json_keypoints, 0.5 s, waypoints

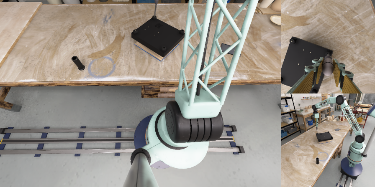R 817 -325 312, 1 2 -100, 57 -82 -1, 30. Base. Head -26 65. Camera 34 183 653, 38 -19 -91, -44 -90 0
{"arm": {"points": [815.8, -326.9, 431.8, 802.3, -304.3, 312.1, 830.7, -345.6, 311.6]}, "base": [0.0, 0.0, 0.000], "head": [-0.454, 1.135]}

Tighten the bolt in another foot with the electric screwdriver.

{"arm": {"points": [815.6, -326.8, 422.5, 810.6, -316.5, 302.6, 821.9, -333.0, 302.4]}}
